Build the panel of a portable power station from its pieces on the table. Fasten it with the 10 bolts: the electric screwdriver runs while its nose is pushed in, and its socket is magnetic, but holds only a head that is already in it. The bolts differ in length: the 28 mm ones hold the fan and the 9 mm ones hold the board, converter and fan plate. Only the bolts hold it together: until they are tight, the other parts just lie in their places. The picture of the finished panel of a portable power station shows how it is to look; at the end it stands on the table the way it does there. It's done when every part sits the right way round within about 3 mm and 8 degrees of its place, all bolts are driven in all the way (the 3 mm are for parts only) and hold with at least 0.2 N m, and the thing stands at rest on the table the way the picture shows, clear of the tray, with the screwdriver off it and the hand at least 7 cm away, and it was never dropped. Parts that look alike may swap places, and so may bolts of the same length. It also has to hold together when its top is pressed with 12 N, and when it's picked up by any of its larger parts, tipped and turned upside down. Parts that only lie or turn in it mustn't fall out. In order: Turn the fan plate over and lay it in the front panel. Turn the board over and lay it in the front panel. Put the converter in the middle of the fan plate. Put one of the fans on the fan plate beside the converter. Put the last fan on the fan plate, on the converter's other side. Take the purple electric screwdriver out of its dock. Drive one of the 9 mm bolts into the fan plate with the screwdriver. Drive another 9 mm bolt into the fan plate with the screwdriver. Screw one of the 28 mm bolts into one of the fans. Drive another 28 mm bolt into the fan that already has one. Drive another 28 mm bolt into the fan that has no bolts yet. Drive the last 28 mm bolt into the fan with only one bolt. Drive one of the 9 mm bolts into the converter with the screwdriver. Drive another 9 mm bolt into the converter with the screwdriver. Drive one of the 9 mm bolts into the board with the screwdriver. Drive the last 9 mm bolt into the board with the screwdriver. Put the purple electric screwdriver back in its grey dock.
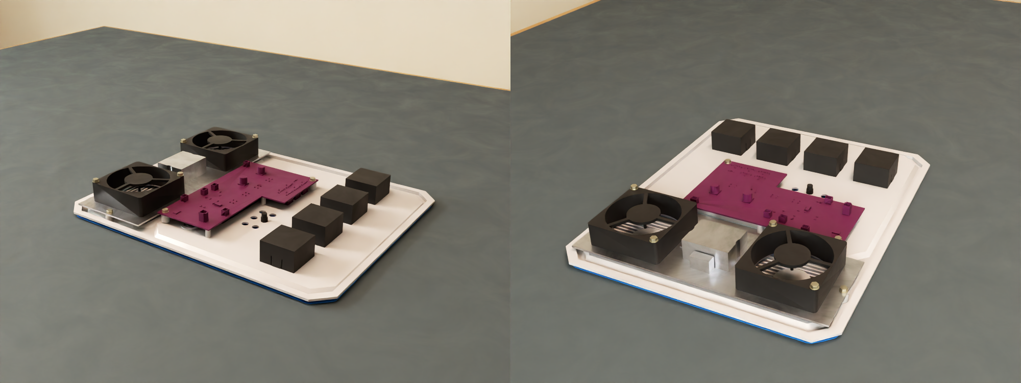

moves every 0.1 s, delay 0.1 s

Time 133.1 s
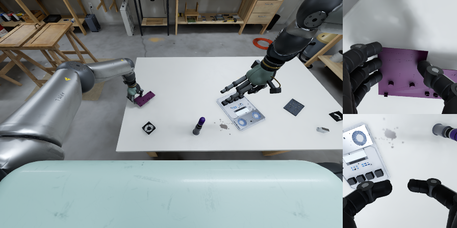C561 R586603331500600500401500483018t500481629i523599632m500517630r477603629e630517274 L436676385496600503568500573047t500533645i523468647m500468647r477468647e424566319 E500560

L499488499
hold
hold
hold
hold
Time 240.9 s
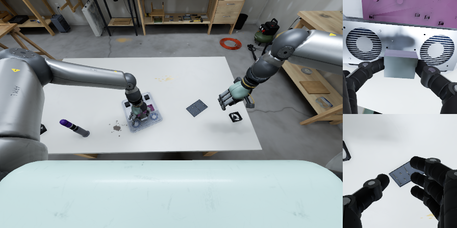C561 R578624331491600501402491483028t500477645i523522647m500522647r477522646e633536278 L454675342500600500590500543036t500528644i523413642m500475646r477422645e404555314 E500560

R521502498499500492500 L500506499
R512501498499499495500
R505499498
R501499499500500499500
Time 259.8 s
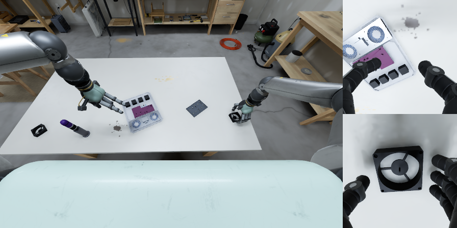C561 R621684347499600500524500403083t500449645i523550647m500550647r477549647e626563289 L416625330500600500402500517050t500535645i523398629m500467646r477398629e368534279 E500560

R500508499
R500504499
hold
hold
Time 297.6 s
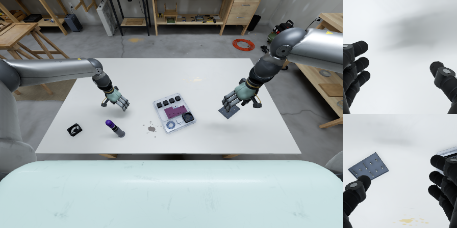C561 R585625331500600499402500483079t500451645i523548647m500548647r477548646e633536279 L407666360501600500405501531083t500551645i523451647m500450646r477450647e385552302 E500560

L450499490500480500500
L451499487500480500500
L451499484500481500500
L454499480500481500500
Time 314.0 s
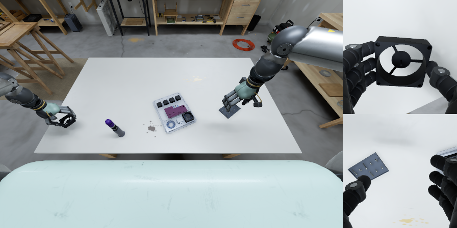C561 R585624331500600500402500483079t500451645i523548647m500548647r477548646e633536280 L344657332510600500430507429063t500543645i523462647m500462646r477462647e362553269 E500560

L538484518499502490500
L538483517500501490500
L538483516501501490500e506495513
L538483516501502490500
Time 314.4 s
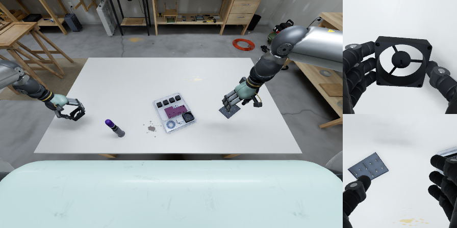C561 R585624331500600499402500483079t500451645i523548647m500548647r477548646e633535279 L361650340524597499430517431063t500543645i523462647m500462646r477462647e364552275 E500560

L537484518501502491500
L538485519501502490500
L538485517500502490500
L539485515500502490500
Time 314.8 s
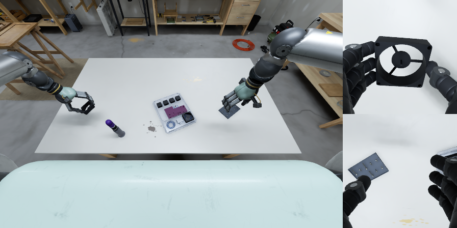C561 R585625331500600499402500483079t500451645i523548647m500548647r477548646e633536279 L378644348538592499431528433063t500543645i523462647m500462646r477462647e367552281 E500560

L540486514501501489500
L541487511501501489500
L541488509502502489500e505500507
Re499503501 L541488507502502489500
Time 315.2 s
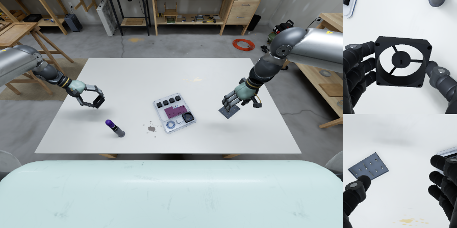C561 R585625331500600499402500483079t500451645i523548647m500548647r477548646e633536279 L395639354552585499435539435063t500543645i523462647m500462646r477462647e369552284 E500560

L541489504501502489500e501505502
Re499503502 L543489502501501488500
L542487502502501488500e501506501
R498499499500499502500t500498500i500502500m500502500r500502500 L542489500502501488500
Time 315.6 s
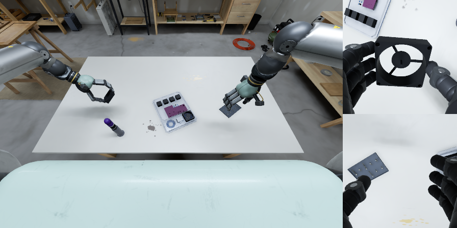C561 R585623331500600500402500483079t500451645i523548647m500548647r477548646e633535279 L414632356566575499441551437063t500543645i523462647m500462646r477462647e369552283 E500560

R495501499500498504500 L539494496501501488500
R490498501501495509500r500502500e504500493 L540491496502502488500
R484497501501491516500 L541492495502502488500
R479496502502489521500 L542492493502501488500
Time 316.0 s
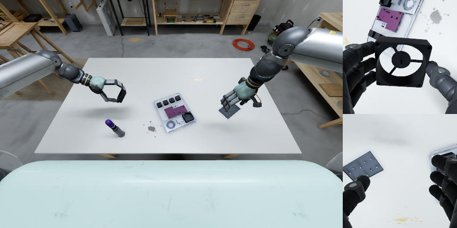C561 R581624331490600500403490477082t500449645i523549647m500549647r477549646e635536276 L432629355578563498449562440063t500543645i523462647m500462646r477462647e369559282 E500560

R476495503503488524500 L541493492502501488500
R474496504505487526500 L541493491502501488500e499512496
R473497504507487527500 L541494491502500488500
R473497504508488527500 L541494491502500488500
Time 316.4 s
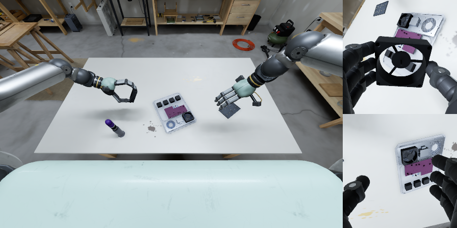C561 R569621334456590500418460458083t500449645i523550647m500549647r477550646e639542269 L450625352587549498459571442063t500543645i523462647m500462646r477462647e368563280 E500560

R473497504509488527500e504511493 L541493491503501488500
R473499504510489527500 L540494492503501488500m500505500
R472499504511490527500 L540495492502500488500
R472500503511492526500 L539496491502500489500
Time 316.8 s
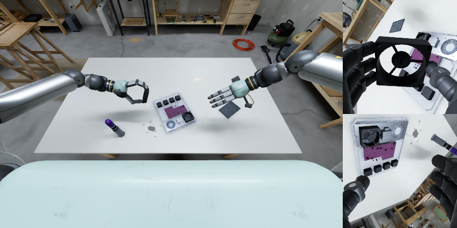C561 R557620336424565501448440439083t500449645i523550647m500549647r477550646e641549267 L469623348595533498472579445063t500543645i523462647m500462647r477462647e370572280 E500560

R471499503512493526500 L540494490502500489500
R470498503513494527500 L540494490502500488500
R470498503514496527500 L541495490503500488500
R470499503513497525500 L539495491502500489500
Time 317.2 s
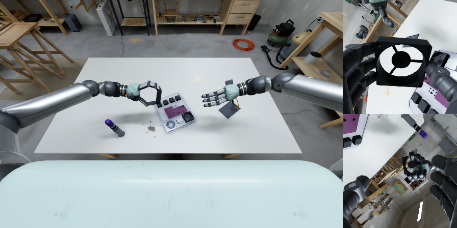C561 R544619338405531501479439423083t500449645i523550647m500549647r477550646e638559270 L486621344599516498486584447063t500543645i523462647m500462647r477462647e375581282 E500560

R467498502512498523500 L536494492502500490500
R466499500509500518500 L528495493502500492500
R467500498505501510500 L518497495501500494500
R471499498502501504500e489511514 L509498496
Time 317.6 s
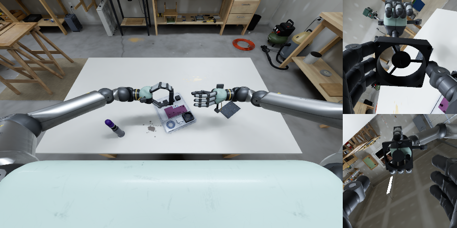C561 R530618340400502501498449414083t500449645i523550647m500549647r477550646e633571276 L501618341600502498497586449063t500543645i523462647m500462647r477462647e380589284 E500560

R480499499 L503499497e502501503
R488500499
R496500499500500500500
hold
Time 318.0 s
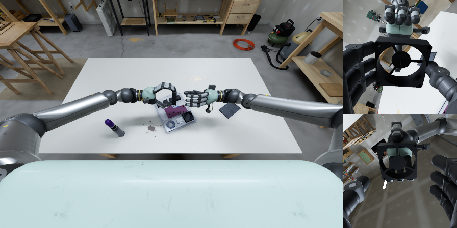C561 R522618340400501501499450413083t500449645i523550647m500549647r477550646e631572279 L503618341600501498498586449063t500543645i523462647m500462647r477462647e381589284 E500560

hold
hold
hold
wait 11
R496500499500500501500
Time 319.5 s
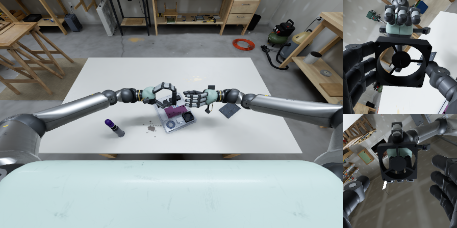C561 R522618340400501501499450413083t500449645i523550647m500549647r477550646e631572279 L502618341600501498498586449063t500543645i523462647m500462647r477462647e381589284 E500560

R492500499
R485500499499501501500
R477500500499501501500
R477499499
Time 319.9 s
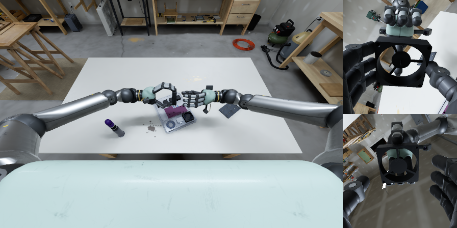C561 R518618340400499502499449414083t500449645i523550647m500549647r477550646e628574282 L502618341600501498498586449063t500543645i523462647m500462647r477462647e380589284 E500560

R481498499
R487499499
R491500498
hold
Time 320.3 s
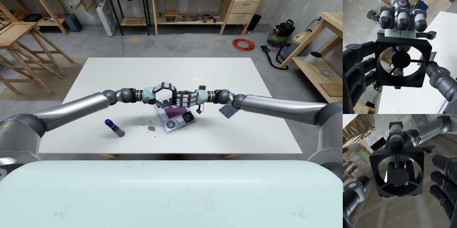C561 R510618340400499502499449414083t500449645i523550647m500549647r477550646e626576284 L503618341600501498498586449063t500543645i523462647m500462647r477462647e381589284 E500560

R499499499
Rt500502500i500499500m500499500r500499500
Rt500506500i500496500m500496500r500495500
Rt500509500i500493500m500492500r500492500
Rt500510500i500490500m500490500r500489500
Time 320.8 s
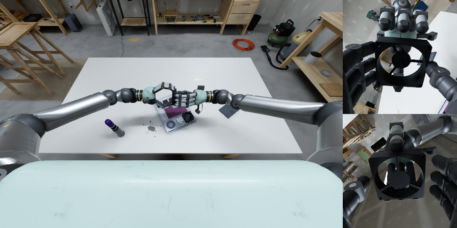C561 R510618340400499502499449414078t500452645i523547647m500547647r477547646e626576285 L503618341600501498498586449063t500543645i523462647m500462647r477462647e381589284 E500560

Ri500495500m500495500r500495500
Ri500495500m500495500r500495500
Rt500496500i500499500m500499500r500499500
Rt500500499i500498500m500497500r500497500
Rt500505500i500496500m500496500r500496500
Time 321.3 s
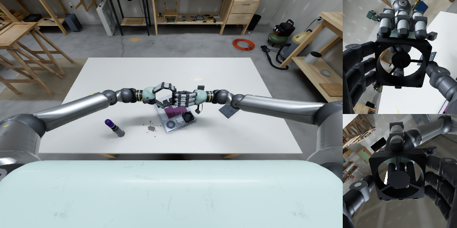C561 R510618340400499502499449414065t500457645i523539647m500539647r477539647e626576285 L502618341600501498498586449063t500543645i523462647m500462647r477462647e381589284 E500560

Rt500507500r500495500
Rt500510499i500493499m500493499r500492499
Ri500493499m500492499
Rr500492499
hold
Rt500510499
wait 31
Lt500494500i500504500m500503500r500503500
Lt500499500i500501500m500501500r500501500
Lt500501500i500499500m500499500r500499500
hold
Lt500501500i500499500m500499500r500499500
Lt500501500i500498500m500498500r500498500
Lt500505500i500495500m500495500r500495500
Lt500508500i500492500m500492500r500492500
Lt500505500
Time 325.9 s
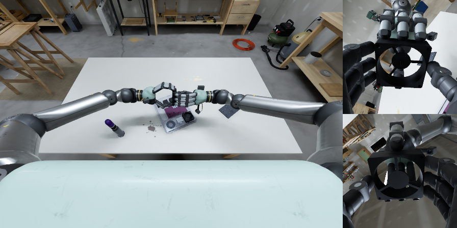C561 R510618340400499502499449414063t500457645i523538647m500538647r477538646e626576285 L503618341600501498498586449072t500547645i523458647m500458647r477458647e381589284 E500560

Lt500502500
Lt500499500
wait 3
L498499499
L494499498
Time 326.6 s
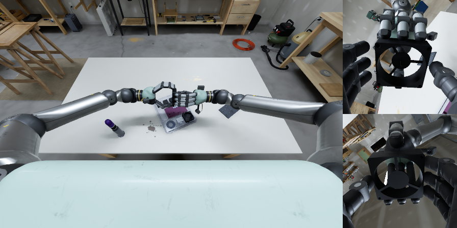C561 R510618340400499502499449414063t500457645i523538647m500538647r477538646e626576285 L502618341600501498498586449080t500550645i523453647m500453647r477453647e380589284 E500560

R502499499 L487498498
R506499498 L478498499
R510502498502500497500 L469498499501500501500
R511508497506500490500 L459498498503500504500
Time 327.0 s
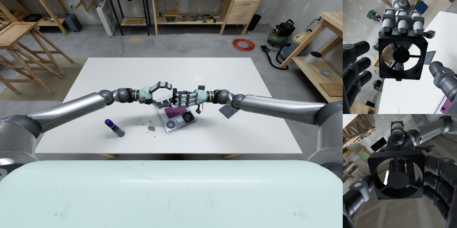C561 R511618340400499502499449414063t500457645i523538647m500538647r477538646e627575283 L495618341600501498498586449080t500550645i523453647m500453647r477453647e376586280 E500560

R507512496511499483500 L454498497505500510500
R499514494514498478500 L453499495507501517500
R493516494515496475500e495469515 L455500493510503522500e481458490
R492517494514494473500 L457501491511504526500
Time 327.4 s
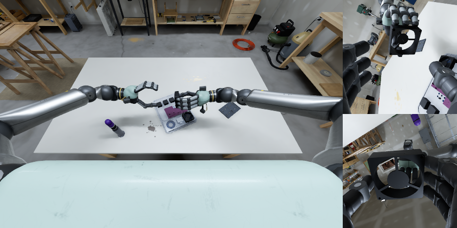C561 R513625339403526502489466407063t500457645i523538647m500538647r477538646e628564286 L475618340598520499481589458080t500550645i523453647m500453647r477453647e366571274 E500560

R492517495514493473500 L459501491512505528500
R491518495514492473500 L459502490512507529500
R491518495513491473500 L459502490511508530500
R491518494511490474500e465473532 L460502491509508530500
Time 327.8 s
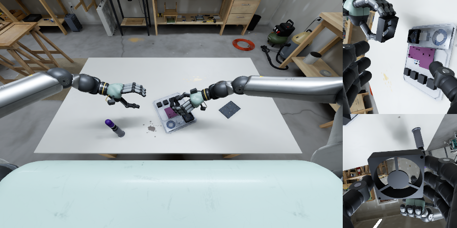C561 R509634337421561502491491401063t500457645i523538647m500538647r477538646e621553297 L456620336582558499444579477080t500550645i523452647m500452647r477453647e362558269 E500560

R491518493510488474500 L461502492508510530500e502483508
R491519494510487473500e448474535 L462502492508511530500
R491521494508487473500 L463503492506511530500
R489517495507486474500 L463500493505512530500e508480518
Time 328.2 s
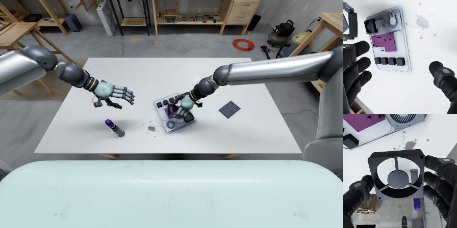C561 R506643335451587501509506401063t500457645i523538647m500538647r477538646e600541311 L438621333550587499413550495080t500550645i523452647m500452647r477452647e363551272 E500560

R489521493505485474500e424485526 L464502491504513529500e509474519
R490525494504485474500 L467501492503512527500e510475518
R491529495502487477500 L474502493502510522500e511476518
R494535495501491484500 L483502495501506516500e509482514
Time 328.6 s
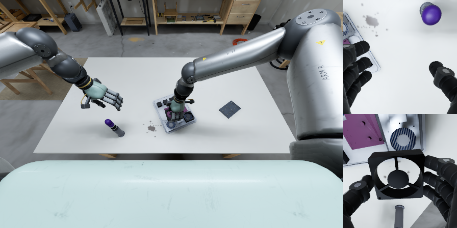C561 R503654333487599500533504406063t500457645i523538647m500538647r477538646e568538320 L422623330512599500402512514080t500550645i523452647m500452647r477452647e366542277 E500560

R497536497501494490500 L491499498500504510500
R501536497i500495500 L497499498e505494505
R501528499
R502520499
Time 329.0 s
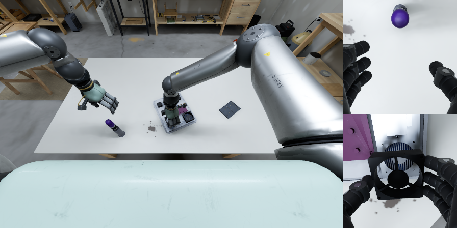C561 R502669332500600499540499409063t500457645i523538647m500538647r477538646e557548321 L418623329500600500402500519080t500550645i523452647m500452647r477452647e368537279 E500560

R501510499
R500504499
hold
hold
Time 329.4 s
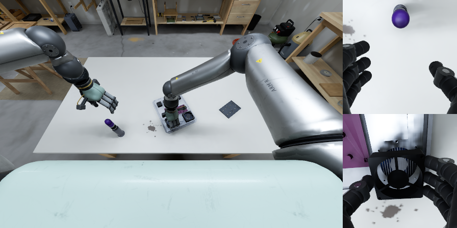C561 R502673332500600500540500409063t500457645i523538647m500538647r477538646e556550321 L418623329500600500402500519080t500550645i523452647m500452647r477452647e368537279 E500560

hold
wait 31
R501500499
R501503498
R500507498
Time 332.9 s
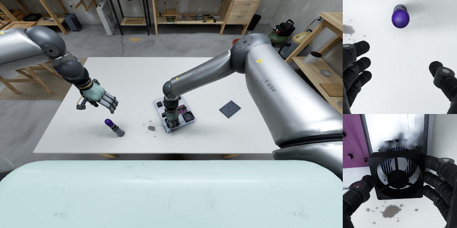C561 R502674332500600500540500408063t500457645i523538647m500538647r477538646e556551321 L418623329500600500402500519080t500550645i523452647m500452647r477452647e368537279 E500560

R500511499e502518499
R500513499e506524499 Le501500502
R501511498
R501507498e504514499
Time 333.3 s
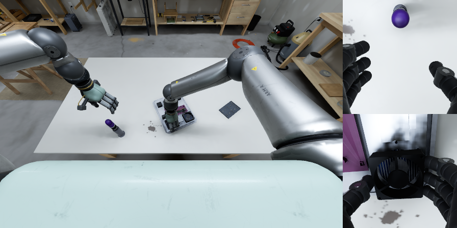C561 R502679332500600499540499408063t500457645i523538647m500538647r477538646e557558321 L418623329500600499402500519080t500550645i523452647m500452647r477452647e368537279 E500560

R500502499
R501502499
R500501499
R500501499t500508500i500496500m500495500r500495500
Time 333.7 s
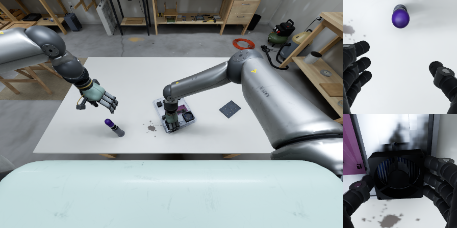C561 R502680332500600500540500408063t500457645i523538647m500538647r477538646e558560321 L418622329500600500402500519080t500550645i523452647m500452647r477452647e368537279 E500560

Rt500503500i500498500m500498500r500498500
R501500499t500498500i500502500m500503500r500503500
Rt500497500i500504500m500504500r500504500
Rt500496500m500504500r500504500
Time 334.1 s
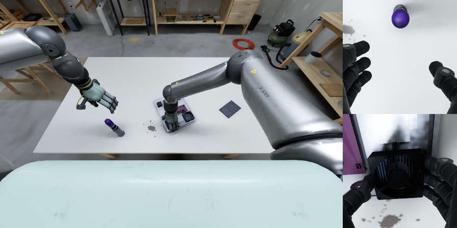C561 R501680332500600500540500409063t500457645i523538647m500538647r477538646e558560321 L418623329500600500402500519080t500550645i523452647m500452647r477452647e368537279 E500560

Rt500495500i500506500m500506500r500506500
Ri500506500m500506500r500506500
Rt500498500
hold
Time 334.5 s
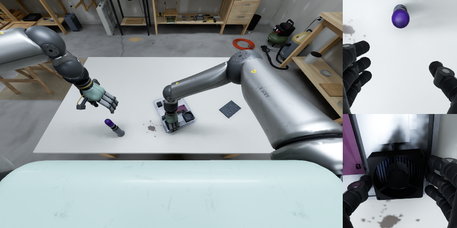C561 R501680332500600500540500408073t500453645i523544647m500544647r477544646e558560321 L418622329500600500402500519080t500550645i523452647m500452647r477452647e368537279 E500560

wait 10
R501498499
R501495499
R501490499
R500485499
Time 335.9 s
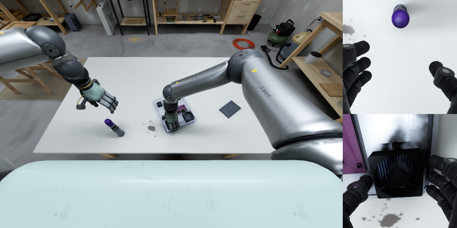C561 R502678332500600500540500409073t500453645i523545647m500545647r477545646e559559321 L418622329500600500402500519080t500550645i523452647m500452647r477452647e368537279 E500560

R500481499
R501478499
R501480498
R501485499
